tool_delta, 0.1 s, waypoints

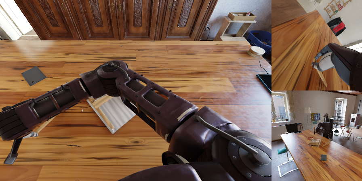R -382 450 134, 1 99 14, -99 0 13, 2, tips 13 30 104, 13 52 105, 6 38 53, -8 36 47, -18 35 43. Base. Head -24 53. Camera 542, 0 80 60, 100 0 0

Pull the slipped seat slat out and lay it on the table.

R509500514500501500498t501511496i502489496m500500500r500500500l501499501 B500499500 E501500
